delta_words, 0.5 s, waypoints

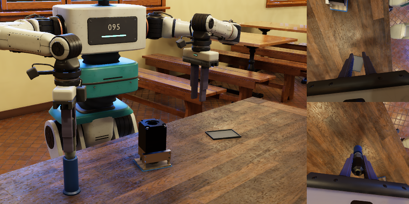R -212 412 976, 0 100 0, 1 0 100, 30. L 166 383 1363, 0 100 0, -63 0 78, 30. Base. Camera 1311, 1 29 96, 100 -2 0

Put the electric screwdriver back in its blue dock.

R down 4 near 1 tipaway 0 close 30 L right 0 B500500500
